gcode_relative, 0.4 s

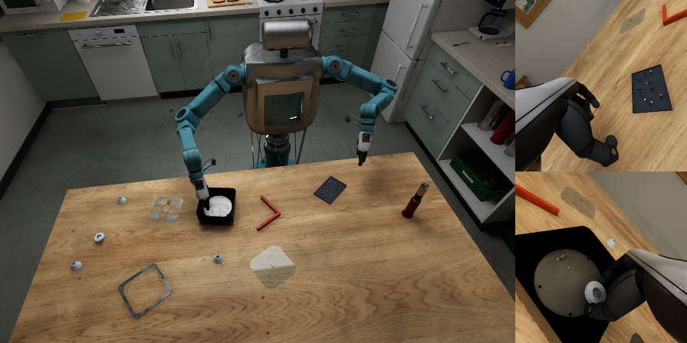R 569 -424 819, -1 3 -100, 100 10 -1, 24, tips 14 19 125, 15 72 126, 7 44 70. L 480 290 899, 1 0 -100, -97 26 -1, 37, tips 15 -11 114, 15 -83 115, 6 -44 74. Base. Camera 1377 -274 1902, -66 7 -75, 13 99 -3

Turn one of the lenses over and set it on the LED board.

T1 G91 G1 X0.0 Y0.0 Z0.0 A0.0 B0.0 C0.0 S8.9
T2 G91 G1 X0.0 Y0.0 Z0.0 A0.0 B0.0 C0.0 S37.3
